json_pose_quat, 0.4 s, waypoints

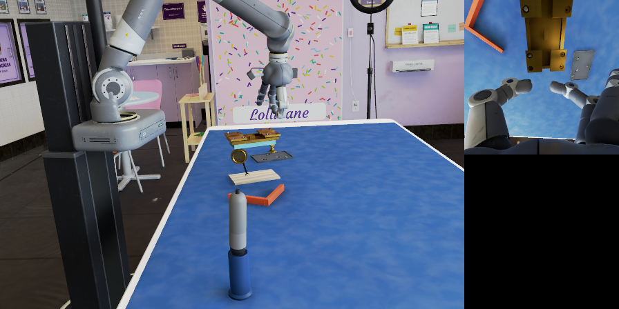R 545 188 217, -7 7 -100, -41 91 9, 31, tips 0 -29 158, 30 124 158, 0 25 159, -30 121 160. Base. Camera 780 -1210 504, -26 92 -28, 96 26 -6
{"arm": {"position": [0.545, 0.188, 0.217], "rotation": [0.024, 0.214, -0.976, -0.043], "gripper": 0.031, "thumb": [0.000, -0.029, 0.158], "index": [0.030, 0.124, 0.158], "middle": [0.000, 0.025, 0.159], "ring": [-0.030, 0.121, 0.160]}, "base": [0.000, 0.000, 0.000]}

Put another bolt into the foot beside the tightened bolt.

{"arm": {"position": [0.584, 0.250, 0.166], "rotation": [0.012, 0.092, -0.995, -0.033], "gripper": 0.000, "thumb": [0.000, -0.011, 0.152], "index": [0.030, 0.111, 0.168], "middle": [0.000, 0.002, 0.150], "ring": [-0.030, 0.109, 0.169]}}
